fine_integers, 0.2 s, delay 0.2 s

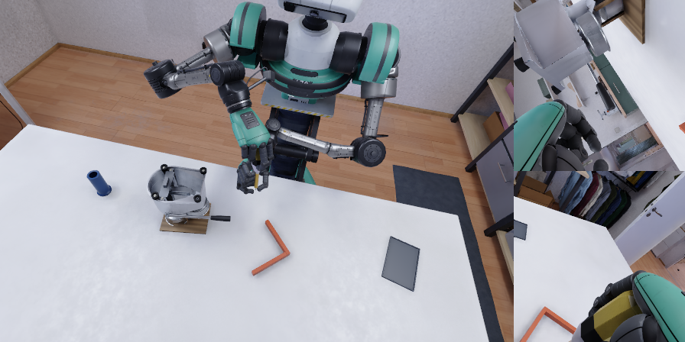R 483 -68 306, 13 9 -99, 70 69 16, 26, tips 14 24 124, 23 65 125, 6 64 125, -10 44 56, -22 42 51. L 488 -63 161, 85 49 -19, -50 87 3, 2, tips 17 -35 107, 18 -59 108, 6 -43 73, -10 -41 64, -22 -40 58. Base. Camera 925 -1 851, -60 -9 -80, -22 97 5
48318,-6753,30556,11786,28105,2121,2634,1403,2352,12421,2322,6544,12537,553,6428,12524,-976,4362,5561,-2159,4178,5053,48826,-6290,16079,-4370,17245,4027,158,1738,-3469,10666,1811,-5947,10806,645,-4307,7340,-991,-4096,6421,-2197,-3965,5783,0,0,0

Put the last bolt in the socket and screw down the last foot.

51230,-11565,34484,11769,28104,2134,1131,1748,5230,11531,2122,4944,12037,529,5325,12118,-983,4366,5546,-2131,4179,5049,47146,-6876,17163,-4371,17243,4022,137,1729,-3480,10665,1828,-5866,10804,657,-4374,7438,-991,-3996,6621,-2097,-3865,5983,1,-2,-1
